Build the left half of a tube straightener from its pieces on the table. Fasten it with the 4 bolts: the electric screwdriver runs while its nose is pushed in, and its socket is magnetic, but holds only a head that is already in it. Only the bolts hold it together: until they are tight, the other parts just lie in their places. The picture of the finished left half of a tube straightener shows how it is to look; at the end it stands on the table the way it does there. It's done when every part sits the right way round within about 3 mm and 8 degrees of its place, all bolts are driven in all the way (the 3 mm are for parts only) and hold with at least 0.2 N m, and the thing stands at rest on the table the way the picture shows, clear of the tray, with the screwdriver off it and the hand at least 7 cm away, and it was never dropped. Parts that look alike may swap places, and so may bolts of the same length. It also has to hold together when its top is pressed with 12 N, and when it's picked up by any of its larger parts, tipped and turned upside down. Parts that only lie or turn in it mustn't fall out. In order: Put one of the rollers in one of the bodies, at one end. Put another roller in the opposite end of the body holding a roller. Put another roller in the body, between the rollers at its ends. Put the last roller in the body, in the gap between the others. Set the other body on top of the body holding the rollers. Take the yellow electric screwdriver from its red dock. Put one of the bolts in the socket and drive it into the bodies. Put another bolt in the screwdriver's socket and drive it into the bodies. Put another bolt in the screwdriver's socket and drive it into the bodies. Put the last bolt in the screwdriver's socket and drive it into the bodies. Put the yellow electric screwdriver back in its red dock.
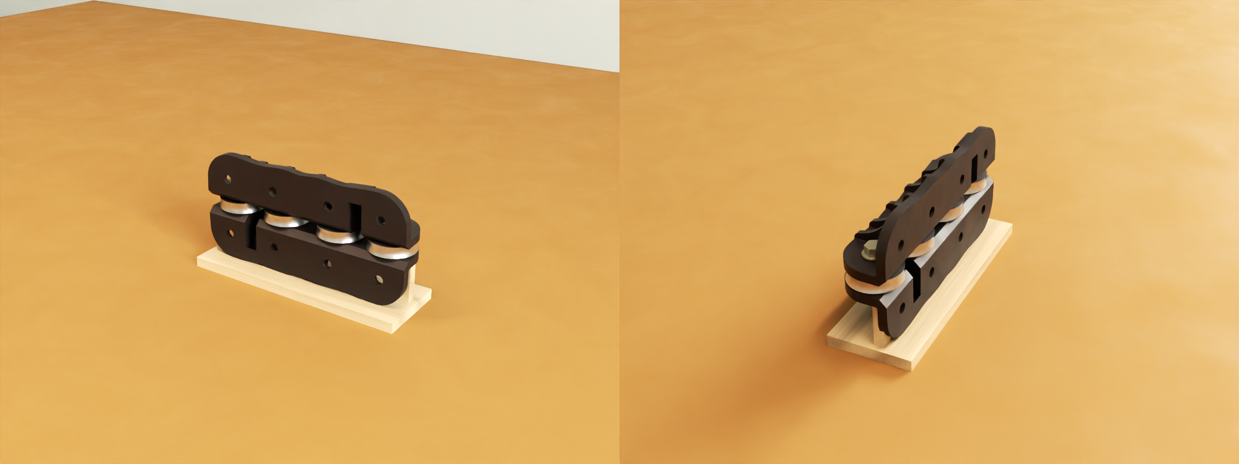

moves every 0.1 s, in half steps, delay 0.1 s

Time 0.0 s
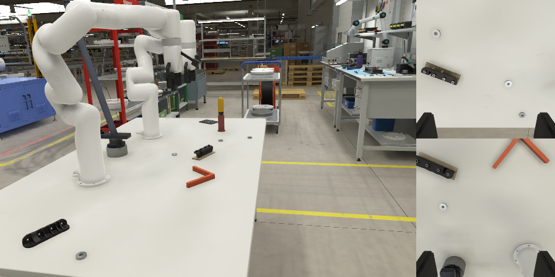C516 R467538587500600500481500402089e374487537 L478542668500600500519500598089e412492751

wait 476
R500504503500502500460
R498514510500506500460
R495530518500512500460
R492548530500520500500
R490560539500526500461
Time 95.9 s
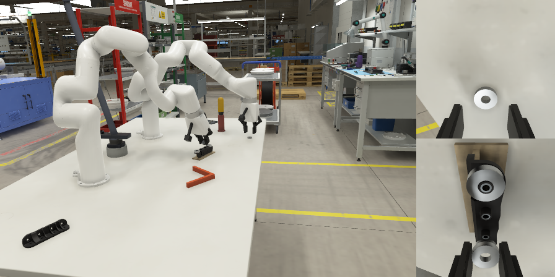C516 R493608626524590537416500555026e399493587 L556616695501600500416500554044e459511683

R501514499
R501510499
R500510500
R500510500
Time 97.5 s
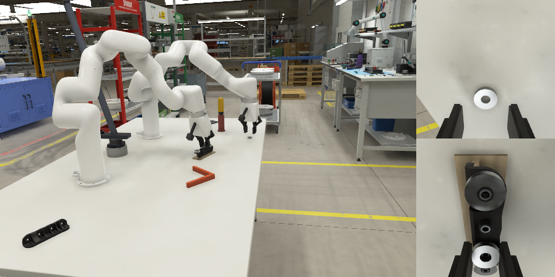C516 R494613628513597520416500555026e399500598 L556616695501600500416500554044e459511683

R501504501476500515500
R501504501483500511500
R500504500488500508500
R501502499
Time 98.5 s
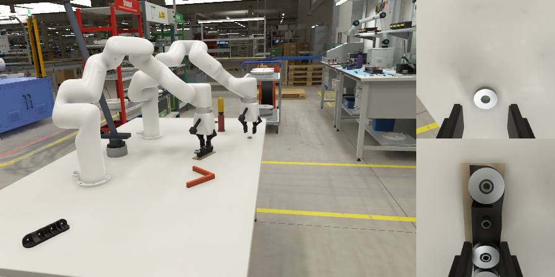C516 R495614628500600500416500555026e401507605 L556616695501600500416500554044e459511683

hold
hold
hold
hold
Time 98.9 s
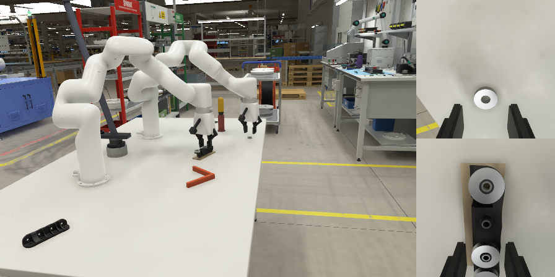C516 R495614628500600500416500555038e401507605 L556616695501600500416500554044e459511683

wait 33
L500502500
L499510499
L497520497
L497526497
L500524500
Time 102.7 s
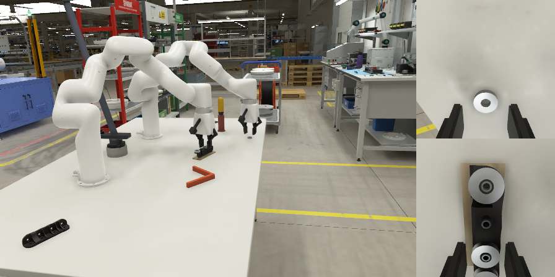C516 R495614628500600500416500555038e401507605 L555618694500600500416500554044e460511683

L500520500
L499514499
L497510500
hold
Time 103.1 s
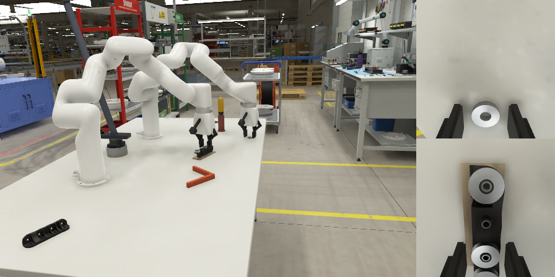C516 R495614628500600500416500555038e401507605 L555622694500600500416500555044e461513682

hold
L501498499500500500471
hold
hold
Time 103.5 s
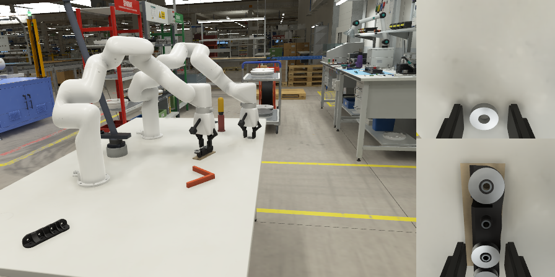C516 R495614628500600500416500555038e401507605 L555622694500600500416500554044e461513682

hold
hold
hold
hold
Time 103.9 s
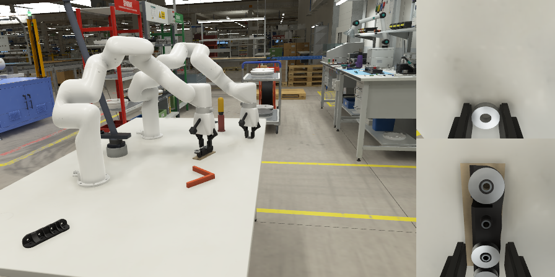C516 R495614628500600500416500555038e401507605 L555622694501600500416500554026e461513682

hold
hold
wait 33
R500498500
R500486500 L500486500
